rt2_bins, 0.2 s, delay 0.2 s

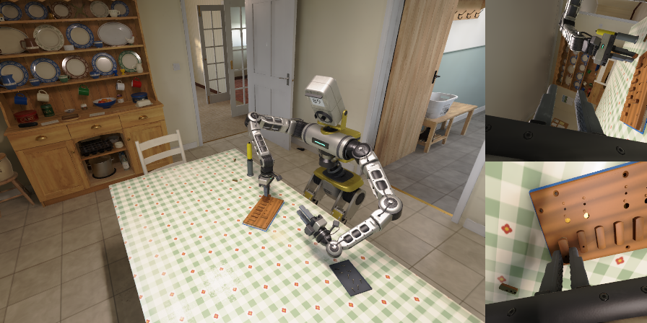R 384 -115 56, 0 1 -100, 88 48 1, 11. L 445 218 178, 0 -94 35, 0 -35 -94, 28. Base. Camera 1137 885 936, -46 -76 -47, -84 54 -5

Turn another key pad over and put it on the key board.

0 128 128 127 128 128 128 254 128 128 128 128 128 128 191 128 128 128
